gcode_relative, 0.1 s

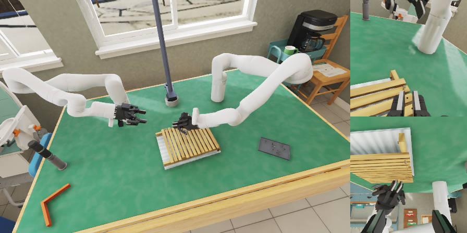R 277 -199 190, 1 87 -50, -100 1 0, 62. L 319 -29 108, -45 -79 -41, -89 37 26, 10. Camera 908 -96 795, -69 8 -72, 21 97 -10

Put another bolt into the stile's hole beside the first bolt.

T2 G91 G1 X7.2 Y16.8 Z5.3 A4.8 B4.1 C3.3 S10.3
